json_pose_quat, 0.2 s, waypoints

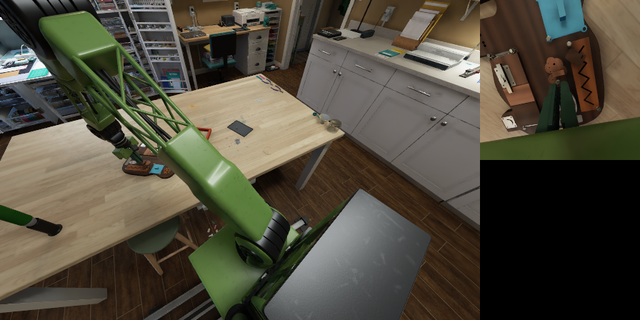R 758 202 20, -14 -13 -98, -67 74 0, 6. Base. Camera -2 145 710, 48 -41 -78, -65 -76 0
{"arm": {"position": [0.758, 0.202, 0.020], "rotation": [0.087, 0.357, -0.930, 0.035], "gripper": 0.006}, "base": [0.000, 0.000, 0.000]}

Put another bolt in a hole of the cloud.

{"arm": {"position": [0.758, 0.202, 0.019], "gripper": 0.000}}
